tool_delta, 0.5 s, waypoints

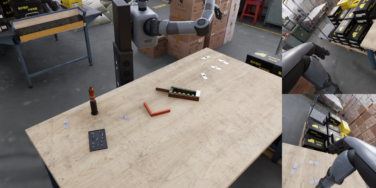R 534 608 1811, 0 100 0, 97 0 25, 96, tips 17 -13 122, 29 106 123, 6 107 125, -18 107 121. L 312 602 2234, 0 100 0, -97 0 -25, 96, tips 17 13 122, 29 -106 123, 6 -107 125, -18 -107 121. Base. Camera 991, 0 59 81, 100 1 0

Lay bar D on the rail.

R470495500500500506500 L525481500500500506500 B500500359
